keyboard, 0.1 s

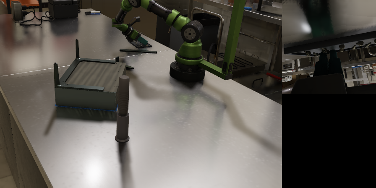R 54 582 1877, 75 57 34, -41 0 91, 6. Camera 604, 2 44 90, 100 -5 0

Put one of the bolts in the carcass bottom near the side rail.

> a1 r4 s1 x6
